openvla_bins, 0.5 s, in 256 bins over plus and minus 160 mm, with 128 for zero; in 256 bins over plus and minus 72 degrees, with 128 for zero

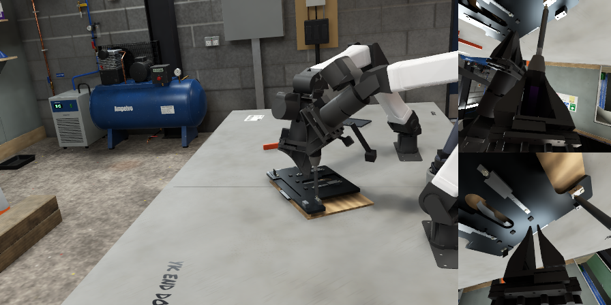R 218 60 1228, -17 96 21, -19 18 -97, 11. L 213 -6 1115, -54 46 70, -65 30 -70, 30. Camera 540, -10 -94 -32

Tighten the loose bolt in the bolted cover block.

128 128 128 128 128 128 37 127 130 129 127 128 128 65
